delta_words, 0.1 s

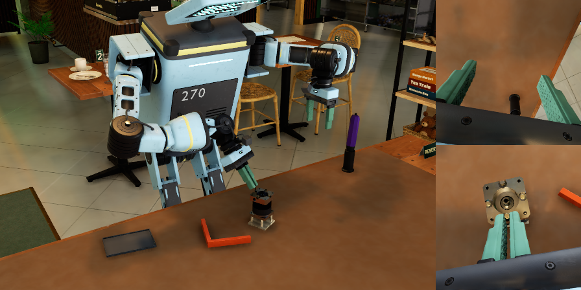R 104 738 1362, 49 81 -33, -55 0 -83, 6. L 330 582 1510, 0 100 0, -52 0 85, 80. Camera 870, 0 40 91, 100 1 0

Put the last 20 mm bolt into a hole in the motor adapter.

R right 1 down 2 away 1 tipaway 0 close 3
